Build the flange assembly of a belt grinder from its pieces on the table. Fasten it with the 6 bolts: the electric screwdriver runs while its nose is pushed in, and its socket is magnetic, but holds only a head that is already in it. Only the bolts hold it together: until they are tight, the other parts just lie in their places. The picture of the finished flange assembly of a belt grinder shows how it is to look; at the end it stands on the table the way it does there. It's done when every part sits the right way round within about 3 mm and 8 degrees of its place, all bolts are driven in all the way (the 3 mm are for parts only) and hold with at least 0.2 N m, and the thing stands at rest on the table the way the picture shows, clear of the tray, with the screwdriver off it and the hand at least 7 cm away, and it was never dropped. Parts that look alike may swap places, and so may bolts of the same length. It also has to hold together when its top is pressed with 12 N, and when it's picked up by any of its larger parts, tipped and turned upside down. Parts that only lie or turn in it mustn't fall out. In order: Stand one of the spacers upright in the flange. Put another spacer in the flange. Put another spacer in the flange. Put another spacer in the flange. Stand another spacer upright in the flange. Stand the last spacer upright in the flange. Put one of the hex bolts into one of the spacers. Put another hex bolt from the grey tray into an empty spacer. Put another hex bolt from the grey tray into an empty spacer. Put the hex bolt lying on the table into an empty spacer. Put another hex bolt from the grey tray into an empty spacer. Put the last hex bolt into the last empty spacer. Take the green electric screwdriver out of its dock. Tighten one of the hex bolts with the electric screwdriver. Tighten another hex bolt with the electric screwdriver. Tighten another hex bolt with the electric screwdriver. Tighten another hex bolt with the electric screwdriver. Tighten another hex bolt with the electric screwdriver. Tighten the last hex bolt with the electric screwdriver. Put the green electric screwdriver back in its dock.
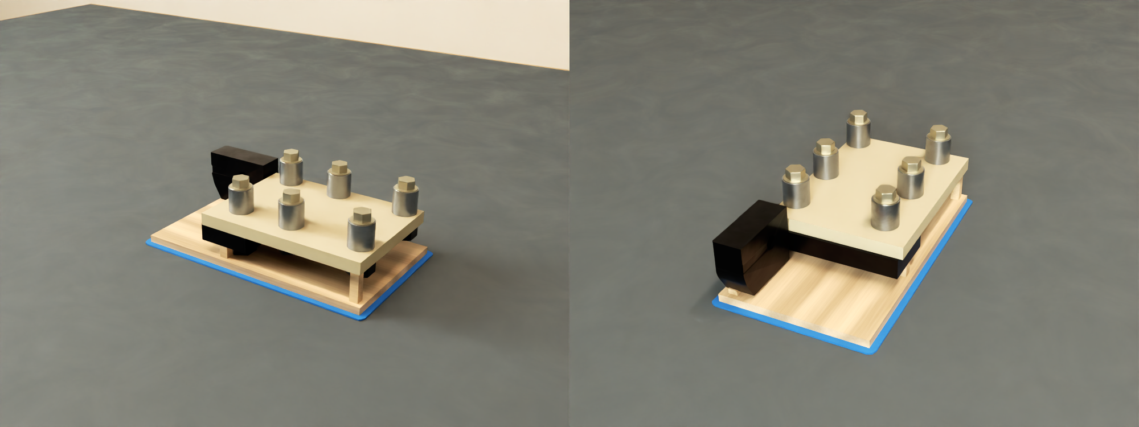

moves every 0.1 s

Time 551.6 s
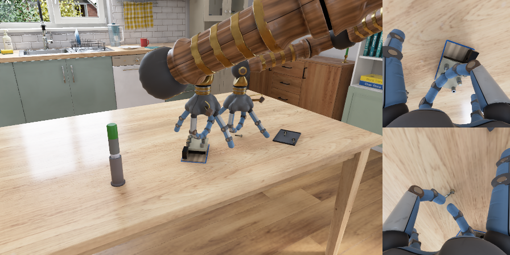C522 R552628543499600500445500417013t500484662i644500660m500516663r355500658e650521536 L511614498501600502443502418000t500510662i626500672m500492662r374500672e487531395

R502516498500497500500
R500512499 L500500498
R500510499i502500498m500499500e492504498
R500506499t500504500m500495500 L501500498
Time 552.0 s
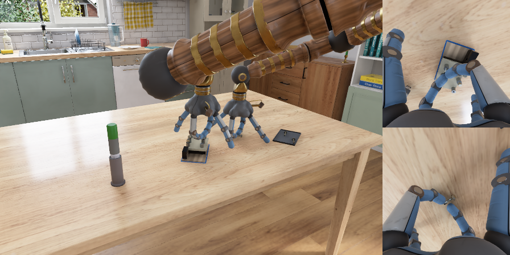C522 R552633543499600500446500416012t500484662i643500660m500515662r355500658e649524535 L511614498501600502443502418000t500510662i627500671m500492662r373500671e487531395

R500501499
Rt500504501m500496501 L500500499
Rt500504501m500496501
Rt500504501m500496501
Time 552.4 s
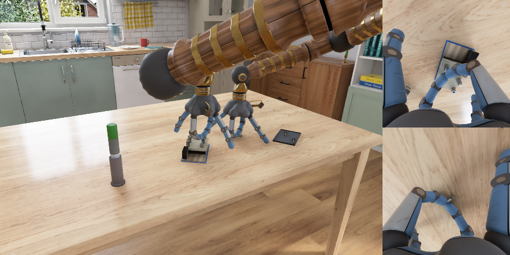C522 R552633543499600500446500416001t500490662i643500661m500510663r355500658e649523535 L511614498501600502443502418000t500510662i627500671m500492662r373500671e487531395

Rt500502501m500496501
Rt500500499m500498498
Rt500502497i500500499m500496496r503500502
R501502499i497500502r505500505
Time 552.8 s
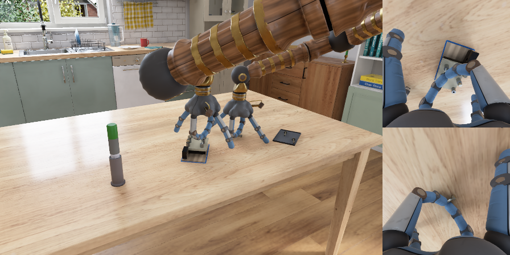C522 R552633543499600500446500416000t500490662i641500662m500509662r358500661e649523535 L511614498501600502443502418000t500510662i627500671m500492662r373500671e487531395

Rt500504498i496500503m500495497r506500505
Ri497500503r504500503
Ri497500502r504500503
Ri497500502r506500504 L500501499
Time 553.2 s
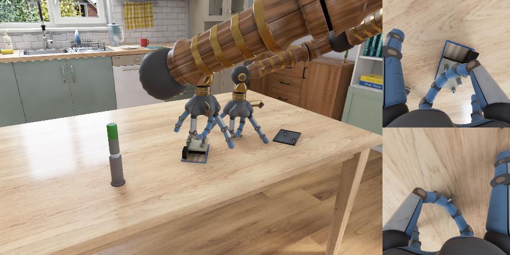C522 R552633543500600500446500416000t500491662i639500664m500509662r361500663e649523535 L511614498501600502443502418000t500510662i627500671m500492662r373500671e487531395

Rr506500505 L500502499
Ri493500505r507500505 L501503499
R500500499i492500506 L501503499
Rr503500502 L500503498
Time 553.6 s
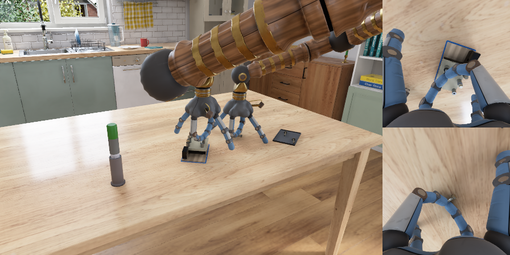C522 R552633544499600500446500416000t500491662i638500664m500509663r365500667e649523535 L511616498501600502443502418000t500510662i627500671m500492662r373500671e488532395

R501500499 L500503498
R501500498i493500505m500494496r501500501 L500503499
R501499498t500504497i492500506m500493495r503500502 L500503499
R501497498r504500503
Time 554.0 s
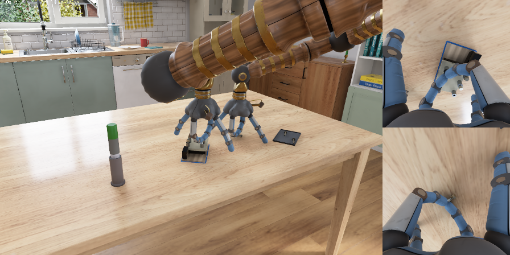C522 R552632543499600500446500416000t500491662i636500666m500509662r366500668e649523535 L511618498501600502443502418000t500510662i627500671m500492662r373500671e488533395

R500495498i492500505r505500503 L500500499
R500492498i495500503r503500502
R500488499i496500502r502500501 Lm501503497
R500485499i494500504
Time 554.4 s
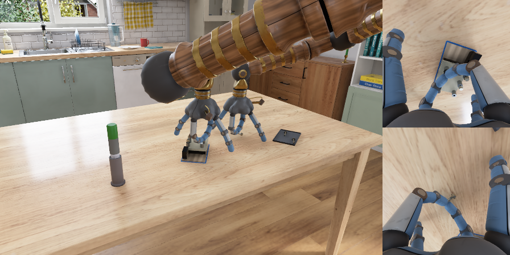C522 R552628543499600500446500416000t500491662i629500671m500509662r374500673e650522536 L511618498501600502443502418000t500510662i627500671m501491662r373500671e488533395

R500483499i493500504
R500484499i493500504
R500485499i497500501 Lm500504498
R500489499i498500501
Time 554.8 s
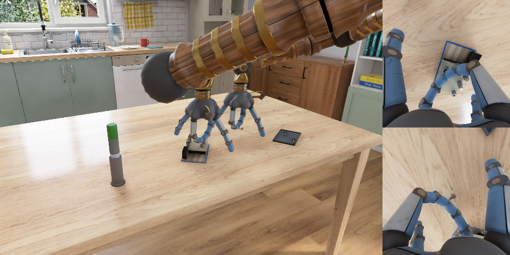C522 R552622543499600500446500416000t500491662i622500675m500509662r376500674e651519537 L511618498501600502443502418000t500510662i627500671m501491662r373500671e488533395

R500492499i497500501
Ri496500502
R500498499
Ri497500501
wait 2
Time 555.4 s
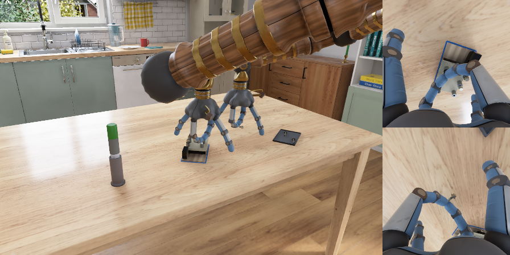C522 R552621543499600500446500416000t500491662i616500677m500509662r376500674e652518537 L511618498501600502443502418000t500510662i627500671m501492662r373500671e488533395

Ri499500500
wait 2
L500501498
L501502497
L501503497
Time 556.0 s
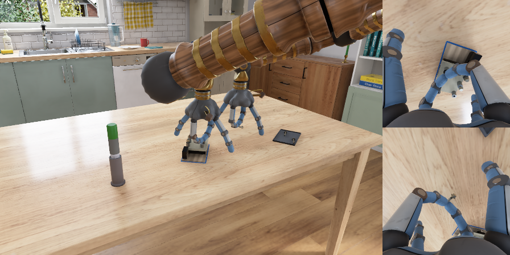C522 R552621543499600500446500416000t500491662i615500677m500509662r376500674e652518537 L511618497501600502443502418000t500510662i627500671m501492662r373500671e488533395

L500502498t500498499m500502498
Lt500499500m500501500
Lt500501500m500499500
Lt500502500m500498500
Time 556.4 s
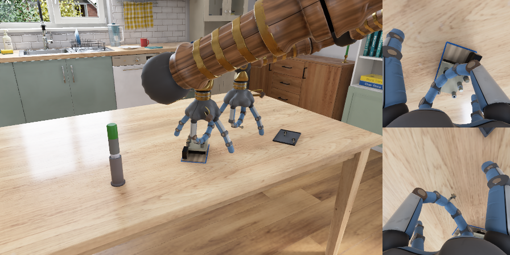C522 R552621543499600500446500416000t500491662i615500677m500509662r376500674e652518537 L511619497501600502443502418000t500510662i627500671m501491662r373500671e488534394

Lt500503500m500497500
Lt500504500m500497500
Lt500509501i505500497m500491501r495500497
Lt500512502i512500492m500487502r488500492
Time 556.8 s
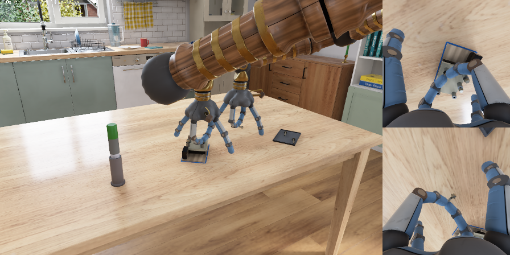C522 R552621543499600500446500416000t500491662i615500677m500509662r376500674e652518537 L511619497501600502443502418005t500513660i627500671m501489661r373500671e489534394

Lt500512503i514500491m499487502r486500491
Lt500504501i513500491m499493501r488500491
Lt500499500i509500493m499499500r492500493
Lt500497500m500502500r496500496
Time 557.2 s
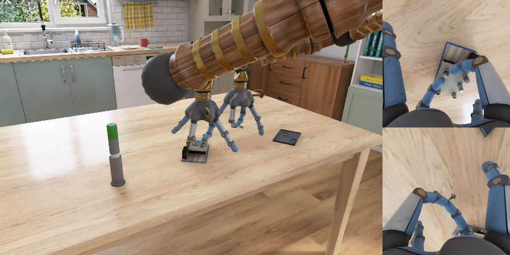C522 R552621543499600500446500416000t500491662i615500677m500508662r376500674e652518537 L511619497501600502443502418026t500523663i643500660m500477663r360500663e489534394

Li503500497
Lt500499500r495500496
Lr495500496
Li503500497r495500496
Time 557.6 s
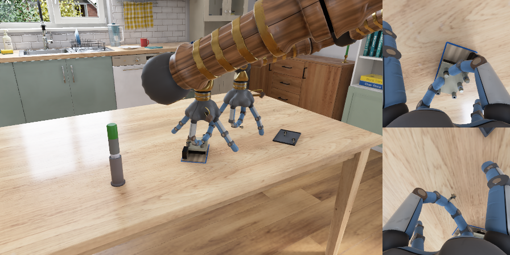C522 R552621543499600500446500416000t500491662i615500677m500508662r376500674e652518537 L511619497501600502443502418022t500521663i643500660m500479663r358500661e489534394

Lr496500497
hold
hold
hold
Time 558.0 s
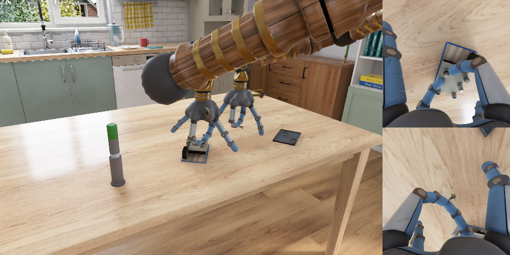C522 R552621543499600500446500416000t500491662i615500677m500508662r376500674e652518537 L511619497501600502443502418022t500521663i643500660m500479663r354500658e489534394

hold
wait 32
R500497498499502499500 L500496499
R499494498498506497500 L500490499
R497490499496512495500e481495499 L500483500500499500500e497491503
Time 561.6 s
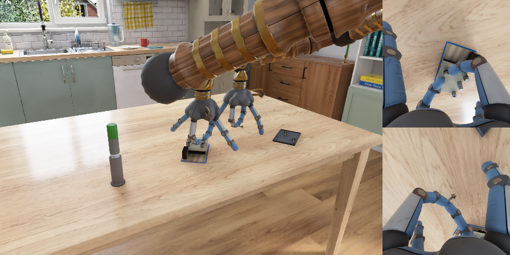C522 R552620543501600499443500418000t500491662i615500677m500508662r376500674e650518537 L511617497501600502443502418022t500521663i643500660m500479663r354500658e488533394

R495485499494518492500 L501478501500497500500
R493481499491522491500 L501472505500495500500
R493478498489526490500 L502467511499491500500
R493476499487529490500 L502462515499488500500e502482520
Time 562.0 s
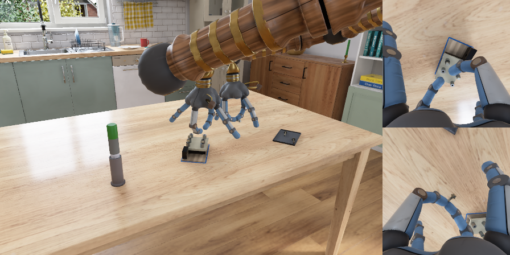C522 R550613543511598484419500441000t500491662i615500677m500508662r376500674e641516536 L512606500501600502450502413022t500521663i643500660m500479663r354500658e487528397

R493476499485530492500e478500495 L502459516499486500500
R494476499484530494500 L503458517499486500500
R495476500483529496500 L503458517500486500500
R495478500482529497500 L505459516500486500500
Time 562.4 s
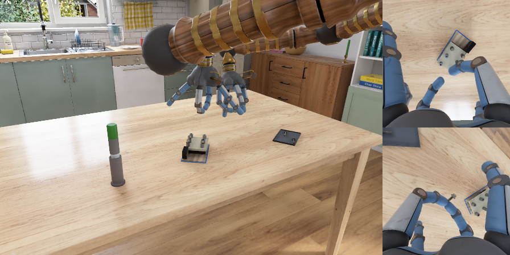C522 R546602542507590456401500483000t500491662i615500677m500508662r376500674e637517535 L513588508501600501470501405022t500521663i643500660m500479663r354500658e488519405

R495479500480528499500e502511497 L504457517499486500500
R495481498478527502500 L507461520499487500500e511477526
R495482499476526505500 L512468523500490501500
R495484499475524508500 L517478524500493501500
